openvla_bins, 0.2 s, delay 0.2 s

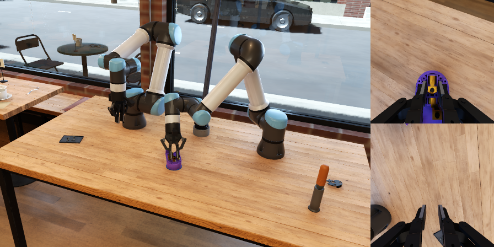R -334 -30 1663, -5 90 43, -55 33 -76, 24. L -55 148 1619, 5 100 -7, -99 4 -14, 22. Camera 1664, 4 -90 -43

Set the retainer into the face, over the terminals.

128 128 128 128 128 128 73 128 110 128 128 128 128 66
